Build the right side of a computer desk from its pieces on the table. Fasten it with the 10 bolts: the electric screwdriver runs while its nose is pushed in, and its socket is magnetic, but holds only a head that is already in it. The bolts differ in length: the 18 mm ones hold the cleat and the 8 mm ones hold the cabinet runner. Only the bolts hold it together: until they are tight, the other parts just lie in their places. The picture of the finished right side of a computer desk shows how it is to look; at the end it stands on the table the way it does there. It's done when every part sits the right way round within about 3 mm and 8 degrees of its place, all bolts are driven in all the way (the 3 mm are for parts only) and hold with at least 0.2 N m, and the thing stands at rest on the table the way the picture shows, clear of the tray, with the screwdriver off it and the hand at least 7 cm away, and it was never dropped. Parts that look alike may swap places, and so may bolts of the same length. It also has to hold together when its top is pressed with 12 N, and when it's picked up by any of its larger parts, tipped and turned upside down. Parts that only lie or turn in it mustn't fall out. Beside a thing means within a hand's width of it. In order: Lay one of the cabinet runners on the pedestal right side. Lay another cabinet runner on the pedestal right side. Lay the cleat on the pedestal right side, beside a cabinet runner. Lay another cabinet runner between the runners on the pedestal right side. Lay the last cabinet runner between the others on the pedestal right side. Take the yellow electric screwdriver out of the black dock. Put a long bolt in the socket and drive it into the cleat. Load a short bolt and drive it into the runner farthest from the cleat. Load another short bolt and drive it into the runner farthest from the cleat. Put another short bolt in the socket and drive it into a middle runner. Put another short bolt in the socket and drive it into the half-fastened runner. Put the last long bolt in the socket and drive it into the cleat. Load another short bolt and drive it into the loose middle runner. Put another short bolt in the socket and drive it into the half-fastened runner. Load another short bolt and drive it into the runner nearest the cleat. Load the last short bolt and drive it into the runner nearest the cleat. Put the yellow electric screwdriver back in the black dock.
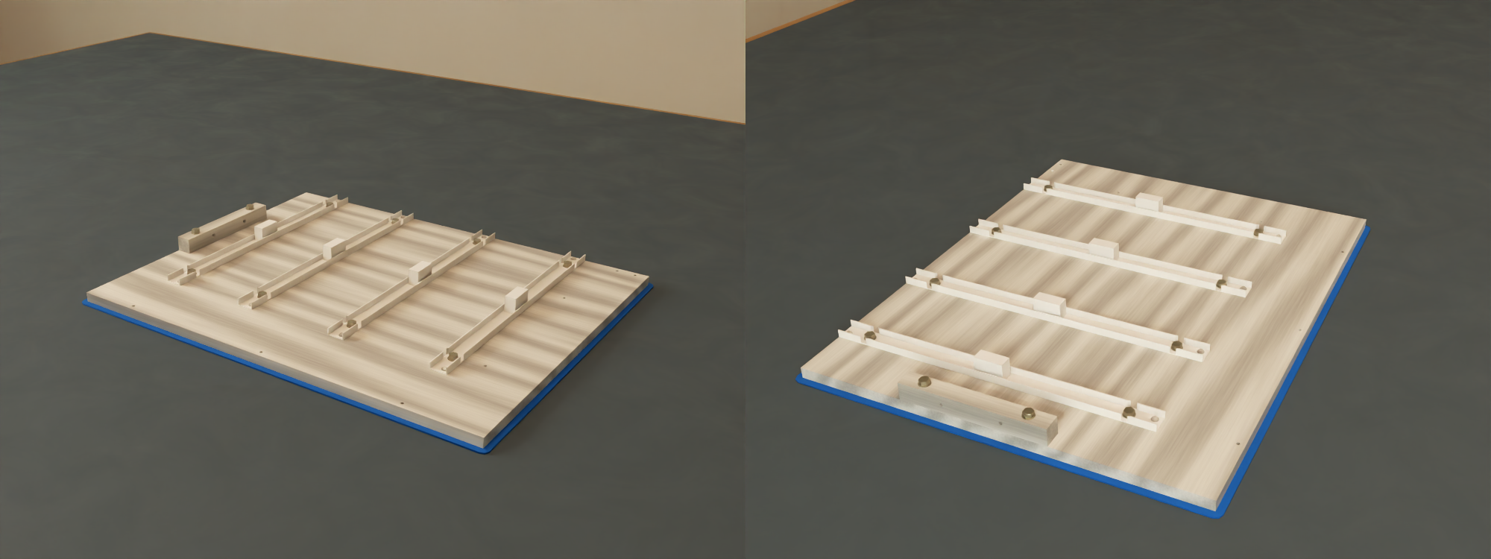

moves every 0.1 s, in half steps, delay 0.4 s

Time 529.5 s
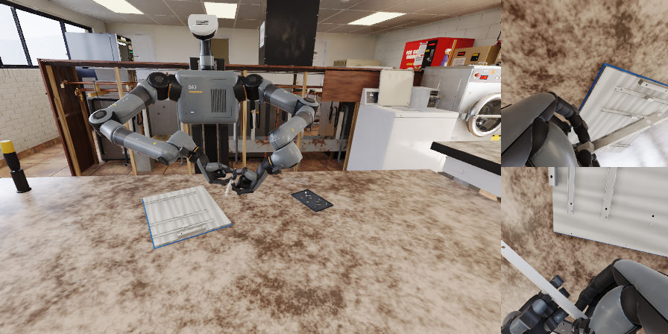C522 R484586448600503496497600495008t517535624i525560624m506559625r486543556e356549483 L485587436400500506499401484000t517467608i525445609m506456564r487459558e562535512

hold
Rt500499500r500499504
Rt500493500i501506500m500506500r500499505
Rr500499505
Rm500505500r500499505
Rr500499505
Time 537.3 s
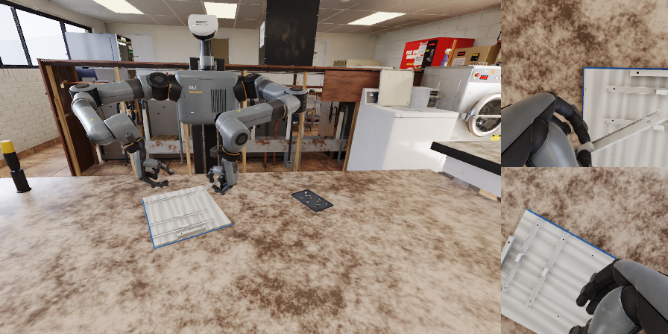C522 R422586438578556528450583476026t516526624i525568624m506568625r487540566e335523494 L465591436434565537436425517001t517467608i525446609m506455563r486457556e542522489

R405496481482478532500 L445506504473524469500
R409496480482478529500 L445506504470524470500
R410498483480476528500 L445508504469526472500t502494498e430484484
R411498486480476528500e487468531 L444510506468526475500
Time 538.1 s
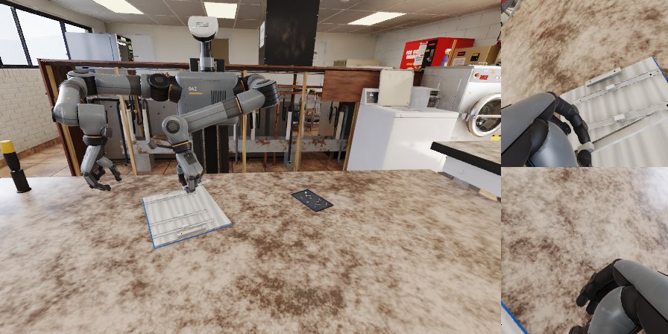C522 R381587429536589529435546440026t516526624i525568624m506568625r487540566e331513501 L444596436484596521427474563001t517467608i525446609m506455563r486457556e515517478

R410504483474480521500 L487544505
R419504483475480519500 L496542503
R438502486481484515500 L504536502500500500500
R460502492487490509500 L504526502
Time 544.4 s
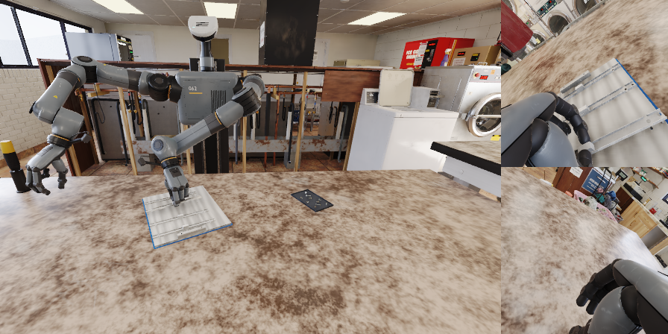C522 R342588420500600500451500413026t516526624i525568624m506568625r487540566e327500516 L433612437500600500437500577001t517467608i525446609m506455563r486457556e497524478

L504510502
L502508501
L501506498
hold
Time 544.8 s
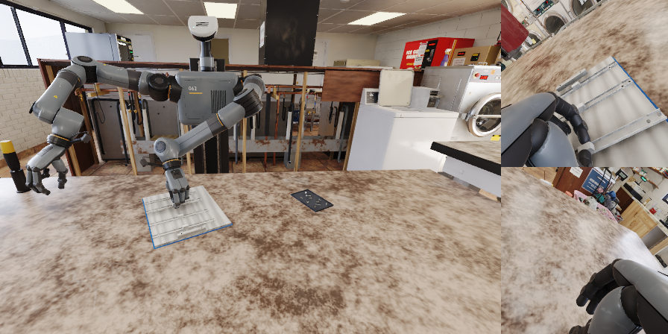C522 R342588420500600500451500413026t516526624i525568624m506568625r487540566e327500516 L434615437497600499438499579001t517467608i525446609m506455563r486457556e498526478

Lt500493497
Li500504498
hold
hold
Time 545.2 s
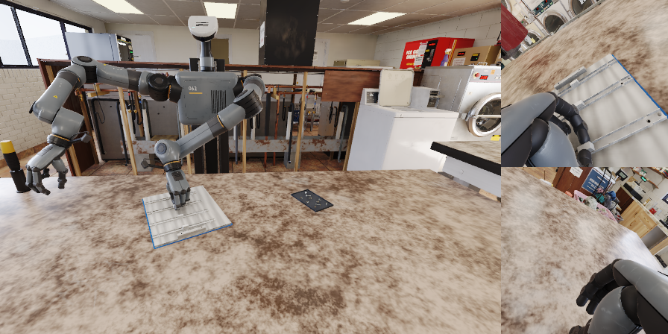C522 R342588420500600500451500413026t516526624i525568624m506568625r487540566e327500516 L434616437497600499438499579000t518467608i524447608m506455563r486457556e498526478

hold
hold
hold
hold
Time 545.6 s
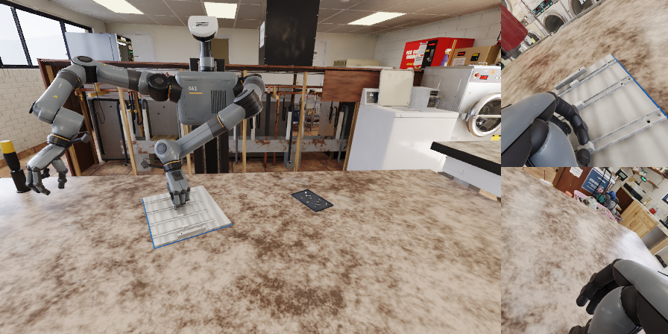C522 R342588420500600499451500413026t516526624i525568624m506568625r487540566e327500516 L434616437497600499438499579000t517465607i524448607m506455563r486457556e498526478

hold
hold
hold
hold
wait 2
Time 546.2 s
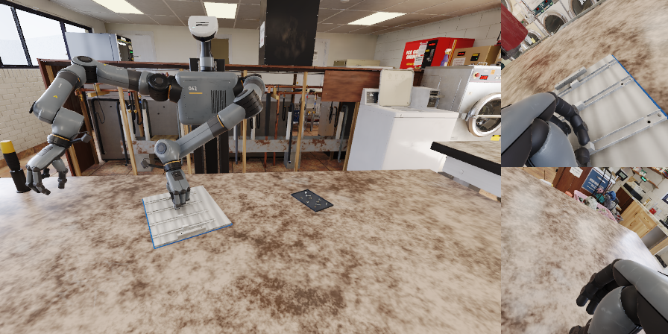C522 R342588420500600499451500413026t516526624i525568624m506568625r487540566e327500516 L434616437497600499438499579000t517465607i524448607m506455563r486457556e498526478

hold
hold
hold
hold
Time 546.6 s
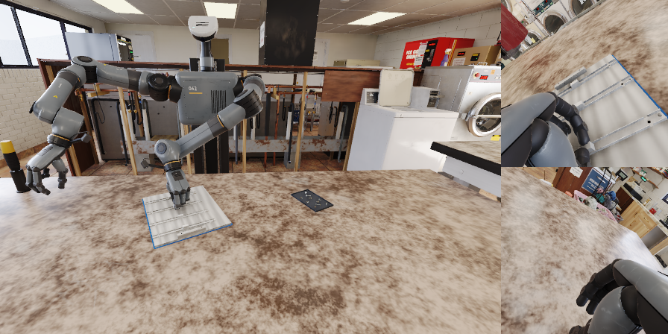C522 R342588420500600499451500413026t516526624i525568624m506568625r487540566e327500516 L434616437497600499438499579000t517465606i524448607m506455563r486457556e498526478

hold
hold
hold
hold
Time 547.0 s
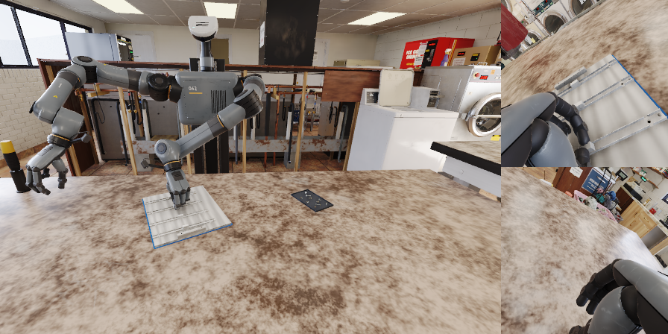C522 R342588420500600499451500413026t516526624i525568624m506568625r487540566e327500516 L434616437497600499438499579000t516465607i524448607m506455563r486457556e498526478

hold
hold
hold
hold
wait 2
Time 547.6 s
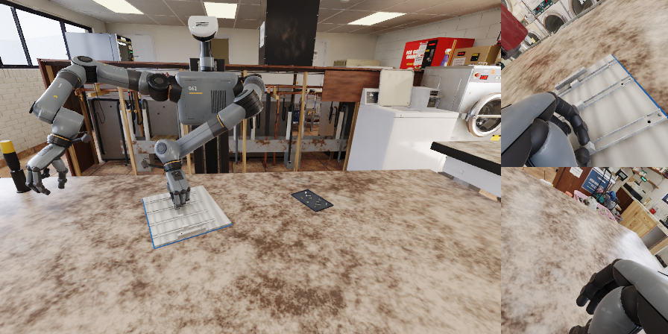C522 R342588420500600499451500413026t516526624i525568624m506568625r487540566e327500516 L434616437497600499438499579000t517465606i524448607m506455563r486457556e498526478

hold
hold
hold
hold
hold
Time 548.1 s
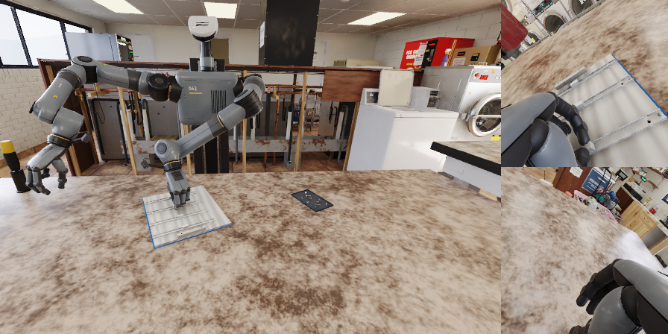C522 R342588420500600499451500413026t516526624i525568624m506568625r487540566e327500516 L434616437497600499438499579000t517465606i524448607m506455563r486457556e498526478

hold
hold
hold
hold
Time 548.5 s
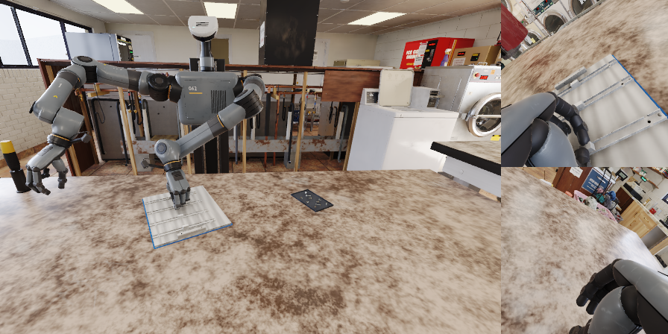C522 R342588420500600499451500413026t516526624i525568624m506568625r487540566e327500516 L434616437497600499438499579000t516465606i524448607m506455563r486457556e498526478

hold
hold
hold
hold
hold
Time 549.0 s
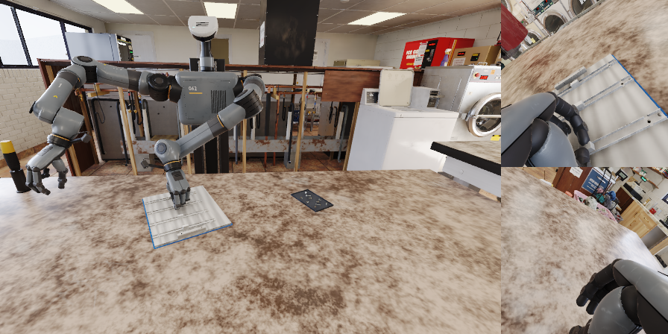C522 R342588420500600499451500413026t516526624i525568624m506568625r487540566e327500516 L434616437497600499438499579000t517465606i524448607m506455563r486457556e498526478

hold
hold
hold
hold
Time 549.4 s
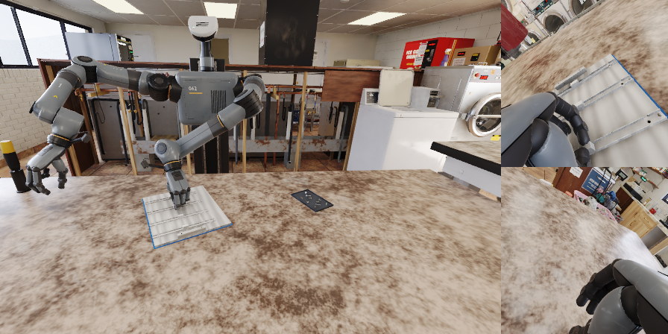C522 R342588420500600499451500413026t516526624i525568624m506568625r487540566e327500516 L434616437497600499438499579000t517465606i524448607m506455563r486457556e498526478

hold
hold
hold
hold
hold
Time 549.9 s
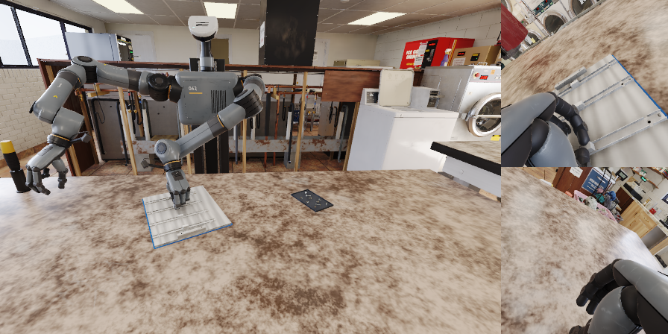C522 R342588420500600499451500413026t516526624i525568624m506568625r487540566e327500516 L434616437497600499438499579000t517465606i524448607m506455563r486457556e498526478

hold
hold
hold
Lt501498500i500500499m500501502r500501502
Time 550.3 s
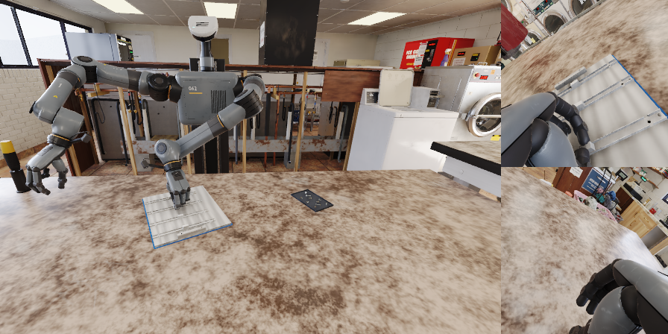C522 R342588420500600499451500413026t516526624i525568624m506568625r487540566e327500516 L434616437497600499438499579000t517465607i524448607m506455563r486457556e498526478

Lt501500500i500498500m500501504r500501504
Lt500503501i500495501m500501505r500501505
Lt500504500i500495501m500501505r500501504
Lt500503501m500500504r500501503
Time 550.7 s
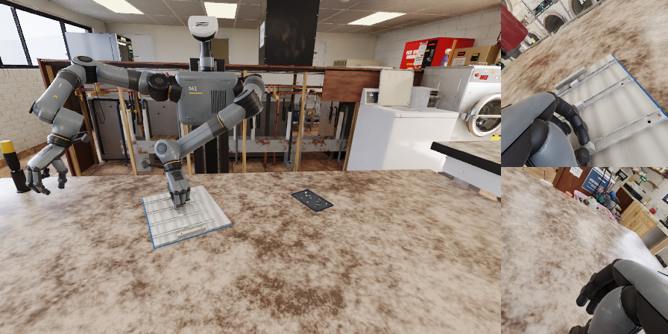C522 R342588420500600499451500413026t516526624i525568624m506568625r487540566e327500516 L434616437497600499438499579000t517465607i524448607m506455563r486457556e498526478

Lt500501501i500497501m500500504r500501503
Lt500503501i500495501m500500504r500500503
Lt500505501i500494500r500500503
L500494500t500504500m500500502
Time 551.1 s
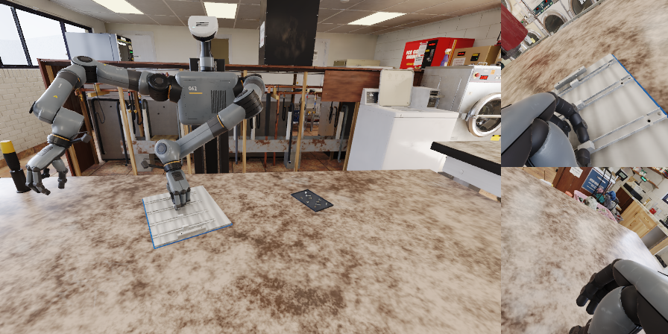C522 R342588420500600500451500413026t516526624i525568624m506568625r487540566e327500516 L434616437497600499438499579001t517467607i525443608m506456569r487459561e498526478

L500490500i500497500
L500484500r500500501e503484499
R500500500 L502474501
L502464501
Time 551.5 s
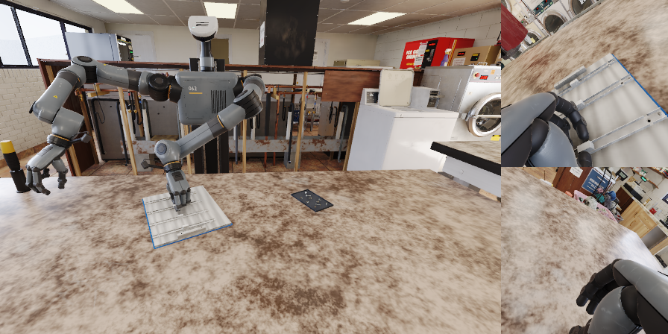C522 R342588420500600500451500413026t516526624i525568624m506568625r487540566e327500516 L434616437497600499438499579009t517472608i525437609m506456574r487460566e498526478

L502456501
L502452501
L500460500
L498472499e503478499
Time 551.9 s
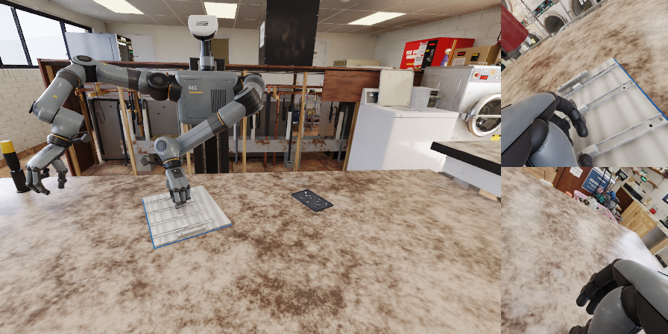C522 R342588420500600500451500413026t516526624i525568624m506568625r487540566e327499516 L434611437497600499438499579011t517473608i526435609m506456574r487460567e500523478

L500486500
L500496500
hold
hold
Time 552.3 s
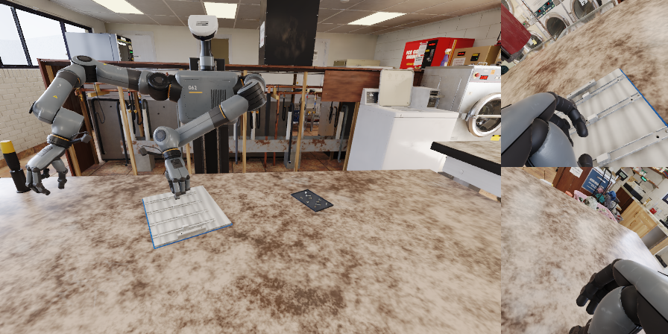C522 R342588420500600500451500413026t516526624i525568624m506568625r487540566e327499516 L434602437497600499438499579011t517473608i526435609m506456574r487460567e502518477

hold
hold
hold
hold
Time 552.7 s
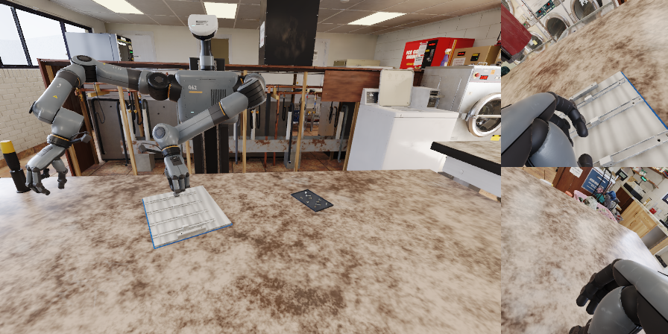C522 R342588420500600500451500413026t516526624i525568624m506568625r487540566e327499516 L434601437497600499438499579011t517473608i526435609m506456574r487460567e501517477

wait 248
B500500498
R490500506500502500500 L492500503500502500500 B500500488
R472500522500506500500 L474500503500506500500 B500500472
R449500542500510500500 L453498506500510500500 B500500454
R435500555500512500500 L440498513500514500500 B500500442
R444500555500512500500 L445498518498512499500 B500500434
R463500544500508500500 L462498515497510501500 B500500432
R482498527500504500500 L482498509499506502500 B500500433
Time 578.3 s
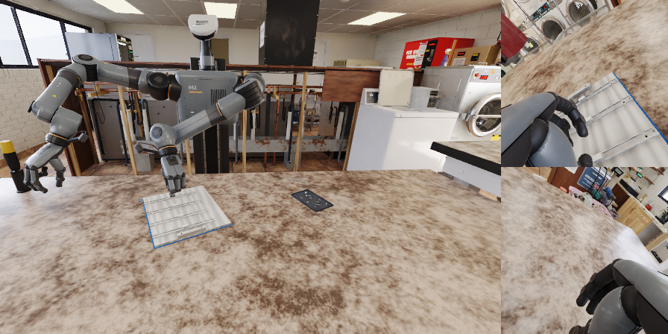C522 R331588428500600500444500417026t516526624i525568624m506568625r487540566e324496528 L424601438497600500445498584011t517473608i526435609m506456574r487460567e491518474

R497498510500502500500 L497500501 B500500438
R507498490500500500500 L509500495500498500500 B500500446
R515500469500496500500 L521500488500494500500e512492493 B500500459
R526500450500492500500 L533500478500492500500 B500500474
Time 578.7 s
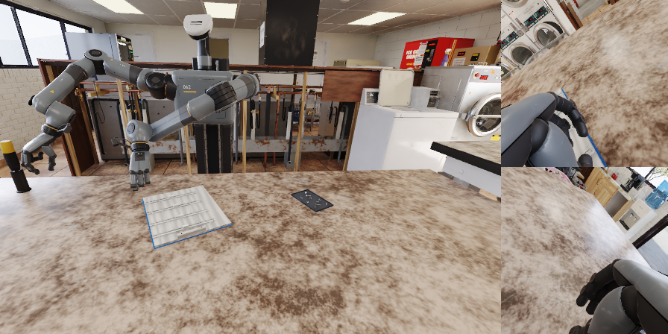C522 R297588466499600500424499435026t516526624i525568624m506568625r487540566e321490559 L389601450497600500471499596011t517473608i526435609m506456574r487460567e466519469

R536500435502488501500 L543500470500490500500 B500500490
R537498429502486501500 L549502468502488501500
R532498440500490500500 L542502474502488501500
R519498465499494502500 L525500485
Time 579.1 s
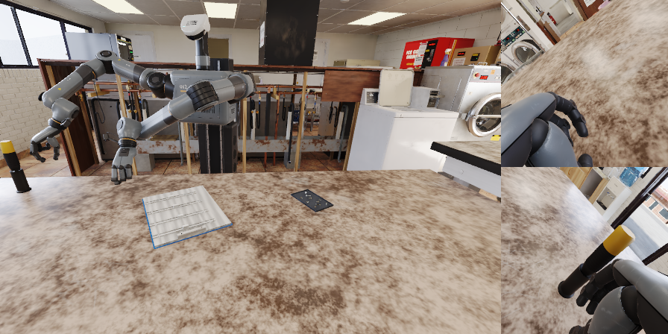C522 R286588486500600499416500446026t516526624i525568624m506568625r487540566e320493573 L375601458497600500483499599011t517473608i526435609m506456574r487460567e456518466

R508498488 L508498497
hold
hold
R500500500
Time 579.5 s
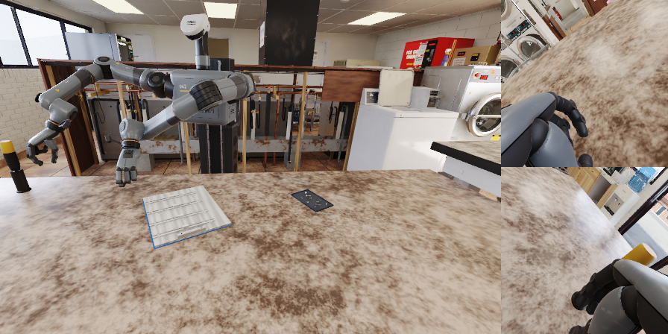C522 R292588474500600500420500440026t516526624i525568624m506568625r487540566e317499568 L384601453496600501476498597011t517473608i526435609m506456574r487460567e463518462

hold
hold
hold
hold
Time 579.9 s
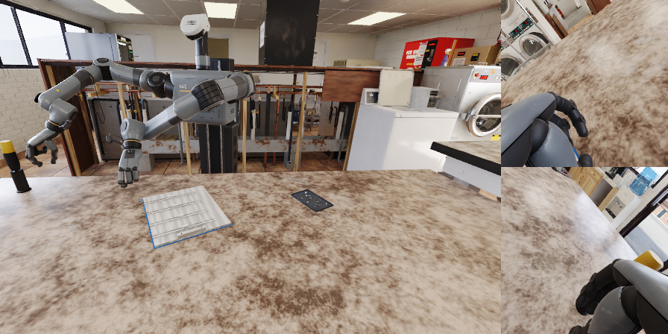C522 R293588473499600500420499439026t516526624i525568624m506568625r487540566e317499568 L384601453497600501476498597011t517473608i526435609m506456574r487460567e463518462

hold
hold
hold
hold
hold
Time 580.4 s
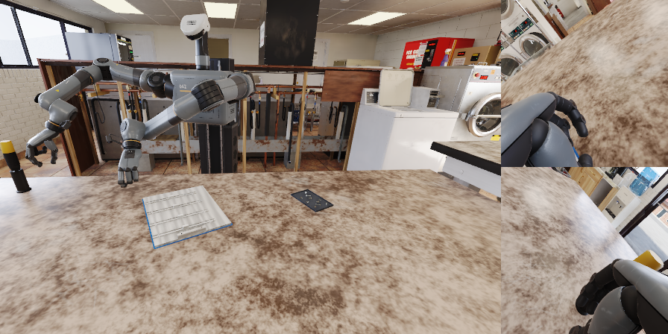C522 R293588473499600500420499439026t516526624i525568624m506568625r487540566e317499568 L384601453497600501476498597011t517473608i526435609m506456574r487460567e463518462

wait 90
Rt500499500i500501500m500501500 Lt501499500i500501500
R500496500t500493500i501506500m500506500 L513500495t501495500i500505500
R498492499t500488500i501512500m500512500 L528500487500498500500t500495500
R499486497t500484500i501516500m500516500 L551500478499494502500i500504500
R499484497t500483500i502517500m500517500 L572500471501492503500i500502500
R498480499t500484500i501515500m500515500 L587502467501492503500t500499500e576482477
R496476498 L593504465499490502500t500503500
R495470497 L595504464499490502500t501498498i500504498m500500499r500500499
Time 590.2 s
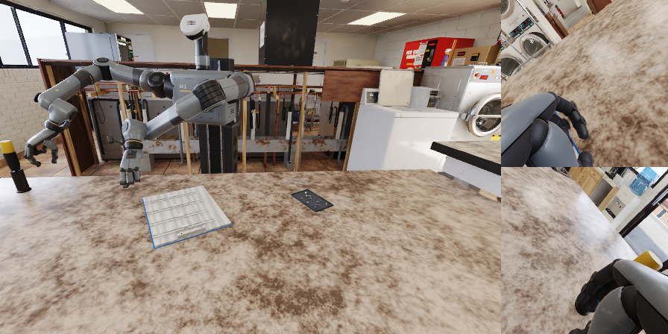C522 R292587473499600500420499439038t516520624i526574625m506574625r487540566e317499568 L387601452497600501475499597005t518469608i525439609m506456574r487460567e465517461

R492466498 L597506465499490502500t501494497i499507497m500500497r500500497e586484493
R492462498499500502500e505486509 L598502468499490502500t501492497i499508496
R494462499 L598502472499490502500t499501502i500497502m500500502r500500501e585482503
R495462502e508494511 L597504478501490503500
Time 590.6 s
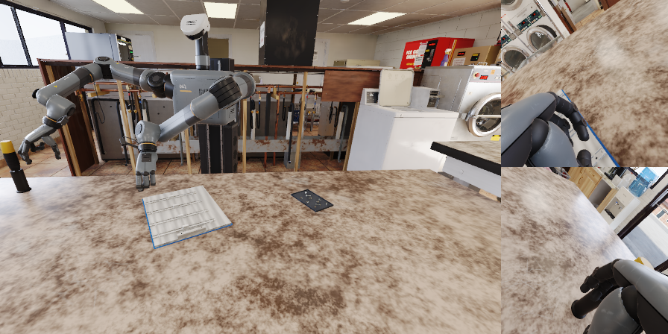C522 R292583473499600500420499439077t516500624i528593625m506593625r487540566e318497569 L405601445494600500469498595003t517468608i525440609m506456574r487460567e481515456

R489454499 L597498478501490503500
R490458497 L599500479499490502500
R494462495499502502500 L600502482499490502500i500499500
R492458494 L599498484498488504500e582484533
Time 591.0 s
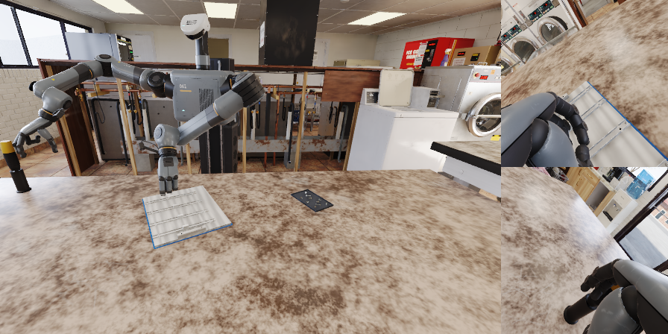C522 R290574473498600499420498439079t516499624i528594625m506594625r487540566e320495571 L429602437492600499461498592000t518464606i525445607m506456574r487460565e505510457

R493458497 L604504488499488502500
R491460500 L603504490499490502500
R489462499 L605502491498490504500
R488460497497500501500 L602498492498488504500e570480558
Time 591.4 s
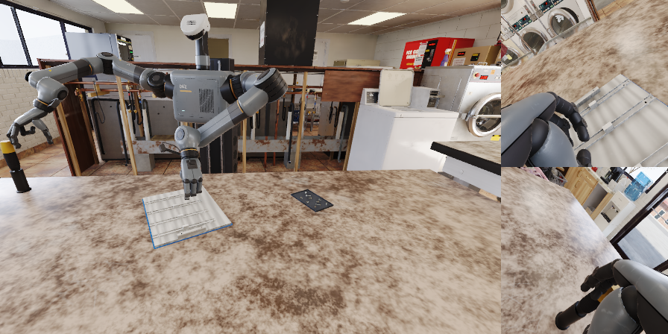C522 R288565472498600499420497440079t516499624i528594625m506594625r487540566e320492572 L451602433490599498454497589002t517467608i525441609m506456575r487459566e524507463

R487460496 L602500496499488502500
R487462496 L598500499499488502500
R487464498499500502500 L601500498498488504500
R486464497 L604502501498488504500
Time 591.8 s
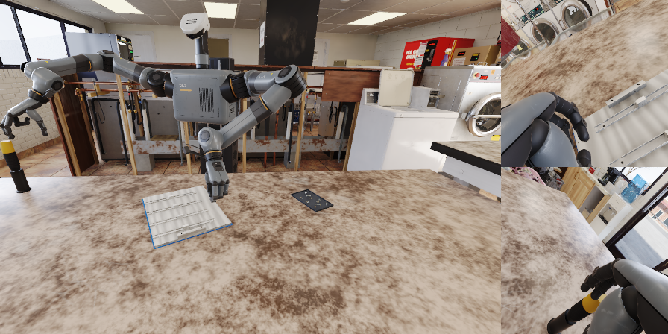C522 R286556471498600499420497440079t516499624i528594625m506594625r487540566e321490573 L474603431488599496447497585002t517467608i525441609m506456575r487459566e541504474

R483464494499502502500 L605504509499488502500
R478468494 L604504515499488502500
R474470494499500502500 L604500519496488503500
R472480493496500503500 L602498523496488503500
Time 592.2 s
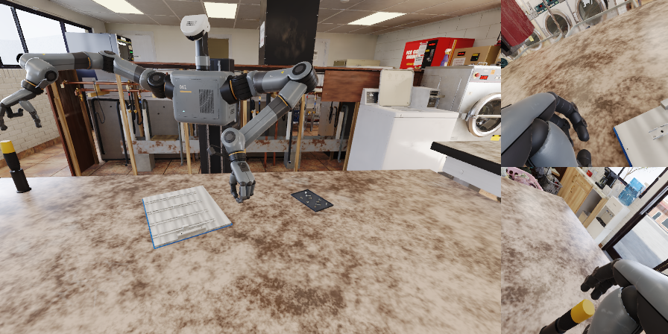C522 R283548470496600497420495440079t516499624i528594625m506594625r487540566e321490573 L496603430486599494440496580002t517467608i525441609m506456575r487459566e554501490

R472492493 L600498528498488504500
R473506491498502504500 L596500531498488504500
R473516491 L595500533499488502500e507476559
R478528491 L594500535499488502500
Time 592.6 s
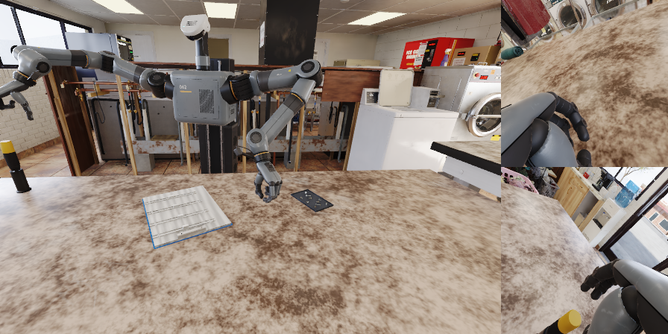C522 R279541469496600497420495441079t516499624i528594625m506594625r487540566e321491572 L517603433485598491433496575002t517467608i525441609m506456575r487459566e560499503

R479534492499502502500 L595500537496488503500
R485536495496500503500 L596502540496488503500
R487532496 L596504545498488504500
R490528497 L589504545498488504500
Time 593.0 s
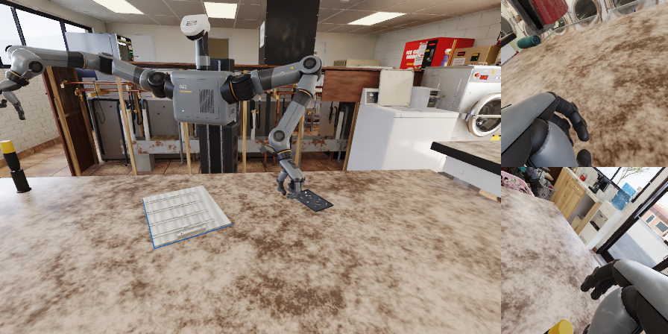C522 R272542467494600495419492442079t516499624i528594625m506594625r487540566e319493569 L541603441483598488426496567002t517467608i525441609m506456575r487459566e563493522

R492526498 L581506548497488501500
R492522498499502502500 L568518544497490501500
R492516498 L554532535499492502500
R496512500 L534538521
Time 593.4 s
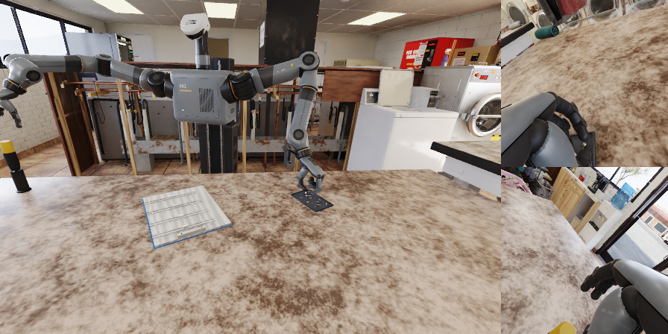C522 R268550466493600494419491442079t516499624i528594625m506594625r487540566e318496567 L562603450482597485421495561002t517467608i525441609m506456575r487459566e562489533

R498510499 L514536509
R498506499 L504524502
hold
hold
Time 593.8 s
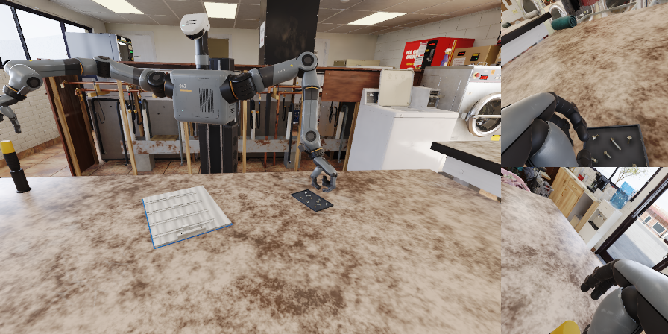C522 R267554465492599493419490443079t516499624i528594625m506594625r487540566e318497566 L576608459482597482417495555002t517467608i525441609m506456575r487459566e563492535

R500500500
hold
hold
hold
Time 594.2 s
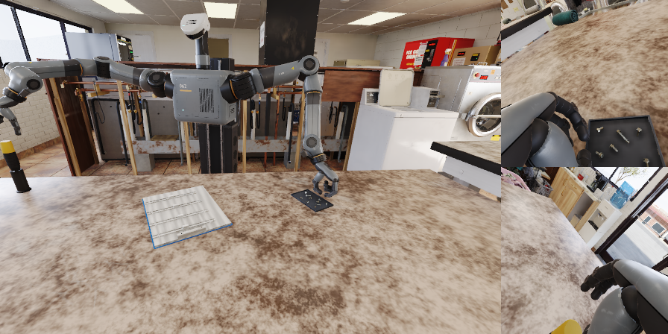C522 R266556465492599494419490443079t516499624i528594625m506594625r487540566e317497566 L577612459482597482417495555002t517467608i525441609m506456575r487459566e563493533

hold
hold
hold
hold
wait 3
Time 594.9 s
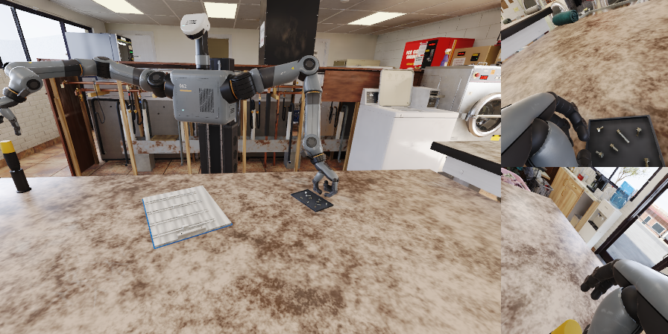C522 R266556465492599493419490443079t516499624i528594625m506594625r487540566e317498566 L576612459482597482417495555002t517467608i525441609m506456575r487459566e563493533

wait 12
R500506500t500504500i500496500m500496500
R501520503
R499536506503500499500
R497550512504500497500t500502500i500498500
R496556513t501511500i500493500m500494499r500500499
R497556510501500498500t501525499i499487500m500487498r500500497
R499552506501500498500t503538493i498480498m500480496
R500550504t503536490i498478497m500479496r500500497
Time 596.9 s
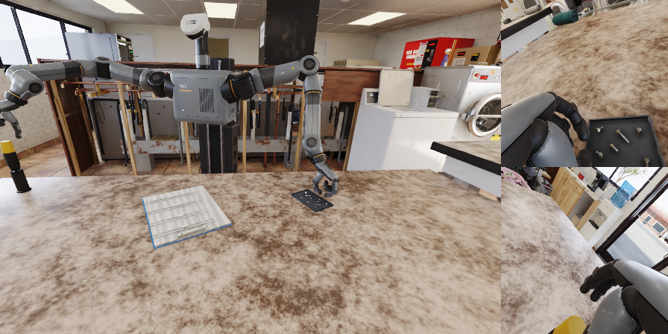C522 R266561466493600495419491442072t516503624i528591625m506591625r487540566e317499566 L577612459482597482417495555002t517467608i525441609m506456575r487459566e563493533

R502546501t499486501i500504501m500504502r500500503
R504550502t499477503i501506501m500508503
R502550501t499475502i501507500m500509502
Rt500491500i500503500m500503500
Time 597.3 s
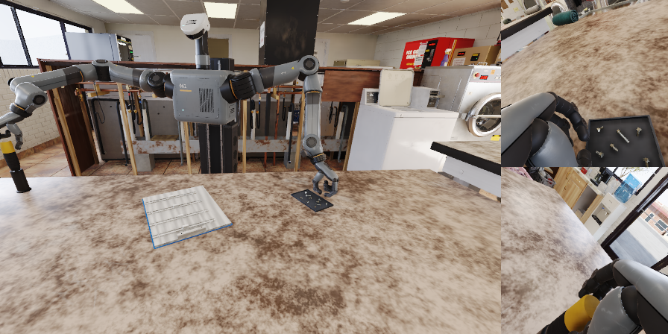C522 R266572468494600495419493442035t518526623i526577624m506577623r487540564e316501565 L576612459482597482417495555002t517467608i525441609m506456575r487459566e563493533

Rt500501500
R504494502t500504500i500499500m500498500
Rt500503500 L502502501
Rm500499500
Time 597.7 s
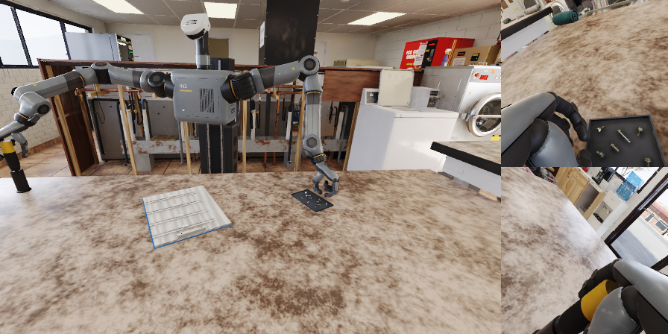C522 R266581468494600496419493442057t517508624i527582625m506583625r487540567e316504564 L576612459483597482417495555002t517467608i525441609m506456575r487459566e563493533

Rt500501500
hold
hold
hold
